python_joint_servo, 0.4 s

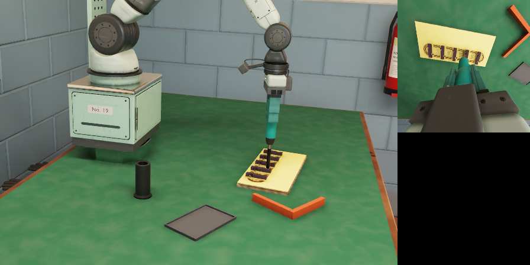R joints 2 38 3 107 -3 35 -11, 475 -34 179, 1 0 -100, 22 -97 0, 34. Camera 577 -1385 552, -21 93 -31, 97 24 4
arm.servo_j([0.043, 0.664, 0.045, 1.861, -0.047, 0.609, -0.194])
arm.gripper.move(0.034)

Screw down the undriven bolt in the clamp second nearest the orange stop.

arm.servo_j([0.042, 0.658, 0.044, 1.859, -0.048, 0.617, -0.193])
arm.gripper.move(0.000)
